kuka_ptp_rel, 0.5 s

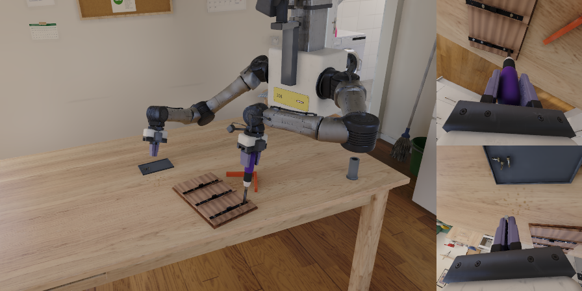R joints 47 28 -29 81 49 -86 121, 664 -253 106, 37 26 -89, -93 18 -33, 2. L joints 84 47 -84 115 78 -89 -20, 496 192 188, 17 -1 -99, -99 -2 -17, 34. Torso joints 434. Base. Camera 1193 998 763, -52 -74 -43, -81 59 -4

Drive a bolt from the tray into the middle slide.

R: PTP_REL {A1 0.88, A2 2.16, A3 -7.22, A4 11.07, A5 -9.91, A6 -1.53, A7 -3.72}
R: GRIP(8.6)
L: PTP_REL {A1 -1.72, A2 4.09, A3 -0.97, A4 11.74, A5 -11.95, A6 2.11, A7 8.17}
L: GRIP(1.4)
